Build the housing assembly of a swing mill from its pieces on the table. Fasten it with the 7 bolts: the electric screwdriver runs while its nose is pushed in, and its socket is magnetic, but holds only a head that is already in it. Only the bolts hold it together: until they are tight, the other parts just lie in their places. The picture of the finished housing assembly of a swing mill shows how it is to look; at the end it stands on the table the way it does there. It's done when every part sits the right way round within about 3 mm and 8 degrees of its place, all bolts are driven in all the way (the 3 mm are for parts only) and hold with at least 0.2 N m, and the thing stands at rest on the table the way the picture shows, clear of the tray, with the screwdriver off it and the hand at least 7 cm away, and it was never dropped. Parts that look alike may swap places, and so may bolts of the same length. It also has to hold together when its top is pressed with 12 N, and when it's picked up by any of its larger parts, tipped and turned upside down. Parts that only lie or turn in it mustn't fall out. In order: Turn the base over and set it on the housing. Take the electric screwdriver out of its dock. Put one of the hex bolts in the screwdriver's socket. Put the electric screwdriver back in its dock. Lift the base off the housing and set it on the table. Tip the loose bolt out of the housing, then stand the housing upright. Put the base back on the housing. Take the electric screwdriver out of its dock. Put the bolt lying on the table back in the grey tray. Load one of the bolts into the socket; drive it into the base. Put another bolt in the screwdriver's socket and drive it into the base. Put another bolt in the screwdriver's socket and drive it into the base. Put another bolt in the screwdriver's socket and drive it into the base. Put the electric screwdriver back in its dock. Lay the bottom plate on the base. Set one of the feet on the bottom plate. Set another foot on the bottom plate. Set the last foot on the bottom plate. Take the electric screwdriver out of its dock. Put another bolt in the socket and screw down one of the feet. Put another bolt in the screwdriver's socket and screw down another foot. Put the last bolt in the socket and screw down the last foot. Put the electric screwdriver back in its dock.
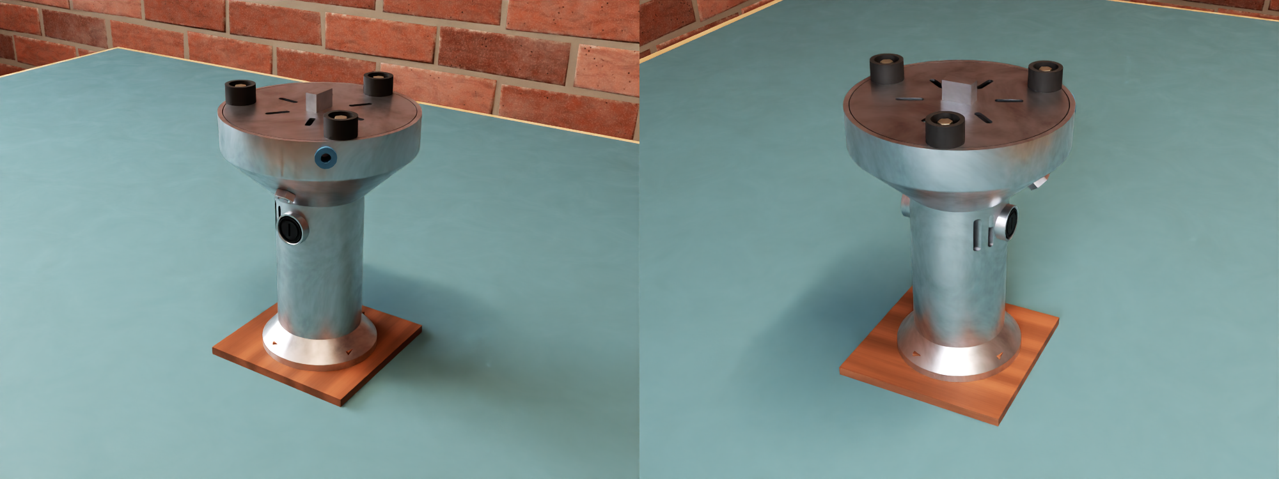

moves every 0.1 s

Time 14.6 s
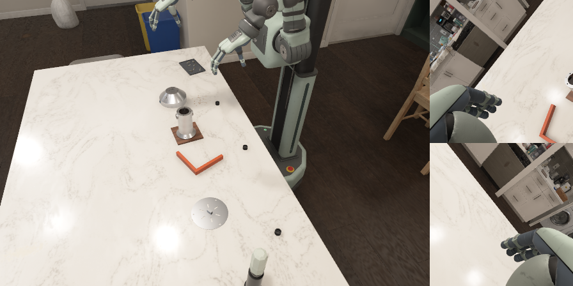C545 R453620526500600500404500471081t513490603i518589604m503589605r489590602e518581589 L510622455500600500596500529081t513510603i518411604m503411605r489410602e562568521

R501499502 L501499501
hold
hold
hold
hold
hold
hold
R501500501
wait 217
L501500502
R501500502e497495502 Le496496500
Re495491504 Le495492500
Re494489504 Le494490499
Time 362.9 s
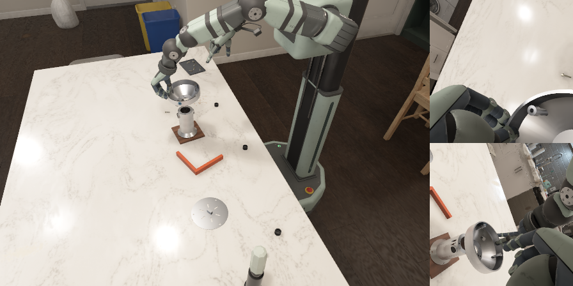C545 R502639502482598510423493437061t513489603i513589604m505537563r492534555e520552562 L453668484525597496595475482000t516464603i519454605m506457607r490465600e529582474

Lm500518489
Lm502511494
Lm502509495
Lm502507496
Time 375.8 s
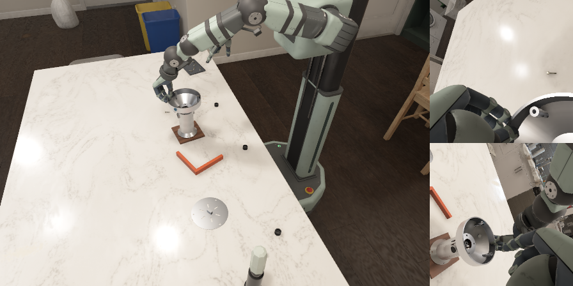C545 R502639502482598510423493437061t513489603i513589604m505537563r492534555e520552562 L454672484519598489588478458000t515463603i520453605m503458606r491466600e529584472

L502499500m501514492
L502499501m501511494
Lm501510495
L501499500m501511494
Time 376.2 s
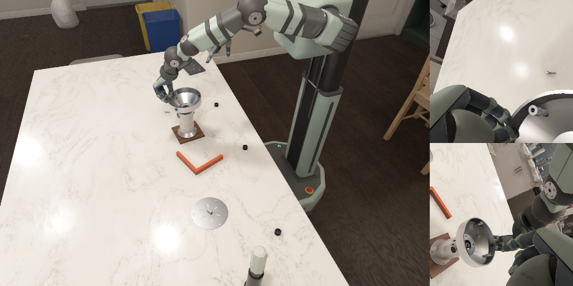C545 R502639502482598510423493437061t513489603i513589604m505537563r492534555e520552562 L454673484519598489588478458000t516463603i520453605m505458607r491466600e529584472

Lm501514491
Lm500517489
Lm501514491
Lm502509495
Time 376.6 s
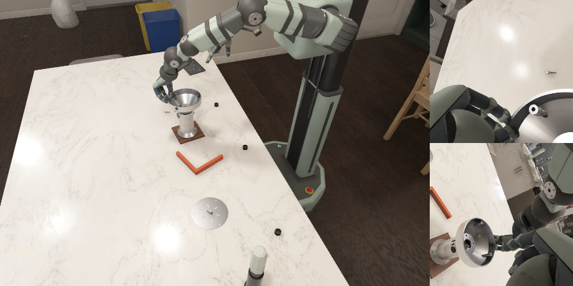C545 R502639502482598510423493437061t513489603i513589604m505537563r492534555e520552562 L454673483519598489588478458000t516464603i519453605m502460606r491466600e529585472

Li497517492m502508496
Lm502506497
Li497518491m502507496
Lt499472482i498519490m500515490
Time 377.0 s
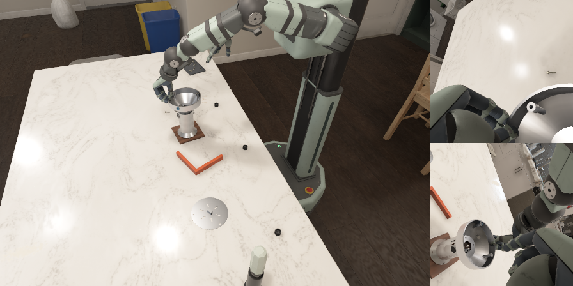C545 R502639502482598510423493437061t513489603i513589604m505537563r492534555e520552562 L454673483519598489588478458000t516463603i518453605m503458606r491466600e529585472

Li498520489m501513492
Li497518491m501511493
Li497516492m501510495
Li497515493
